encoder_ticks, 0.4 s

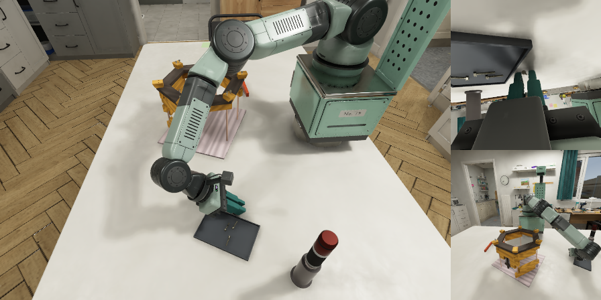R joints -14 90 47 58 -24 81 48, 340 320 20, -71 1 -71, -1 -100 0, 11. Camera 395 648 584, -4 -70 -72, -100 7 -1
1885,3078,2586,2705,1772,2969,2595,11

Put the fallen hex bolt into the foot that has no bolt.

1883,3081,2585,2698,1772,2971,2592,0
